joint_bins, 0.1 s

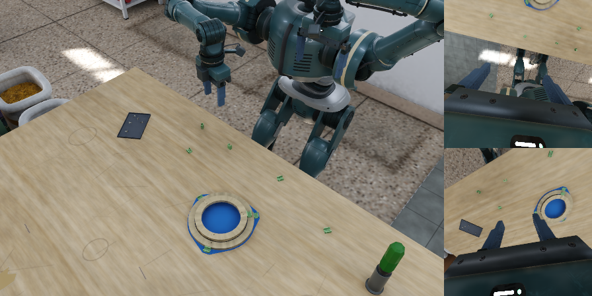R joints 113 17 -89 86 -69 99 -99, 444 -30 1079, -1 -1 -100, 18 98 -1, 60. L joints -8 137 52 109 -32 101 -128, 285 207 1216, 0 0 -100, 0 -100 0, 110. Torso joints 343. Base. Camera 1043 619 1759, -48 -51 -72, -70 71 -3

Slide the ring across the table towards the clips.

122 122 124 123 123 122 134 118 128 128 128 128 128 128 128 255 128 128 128 128
